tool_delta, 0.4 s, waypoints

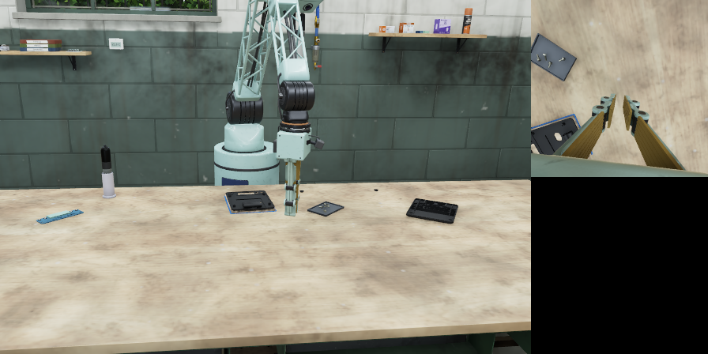R 87 506 1347, -1 100 0, -26 0 -96, 20. Base. Camera 580, 0 29 96, 100 -2 0

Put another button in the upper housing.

R500500500500501500500 B556390641
